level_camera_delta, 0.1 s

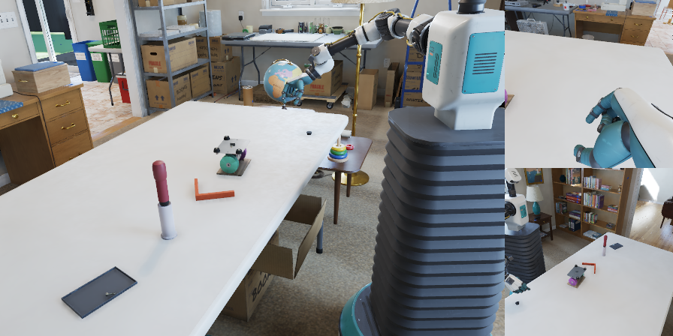R 147 514 1760, -28 84 -47, -86 -1 50, 22, tips 15 21 124, 15 72 125, 6 43 75, -10 40 66, -21 39 59. Base. Camera 682, -2 43 90, 100 4 0

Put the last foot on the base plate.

R500500500500500500499t500500500i500500500m500500500r500500500l500500500 B489499454
